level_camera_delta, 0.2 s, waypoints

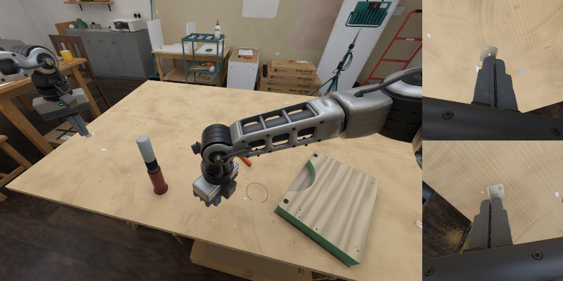R 13 417 222, 0 100 0, 66 -1 75, 1. L -404 321 402, 0 100 0, -78 0 -63, 1. Base. Head 4 42. Camera 499, 0 67 74, 100 0 0

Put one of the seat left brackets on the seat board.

R500485500499500500499 L500498501500500500499 B500500500 E499500
